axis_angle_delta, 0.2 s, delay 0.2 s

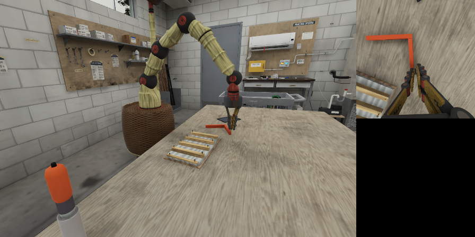R 617 -24 806, 1 0 -100, 92 40 1, 6. Base. Camera 716 -967 1141, -41 86 -29, 91 42 -3

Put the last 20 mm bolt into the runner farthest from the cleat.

position: -0.2 -0.3 1.6; rotation: -0.95 -0.30 0.02 0.6
base: 0.0 0.0 0.0
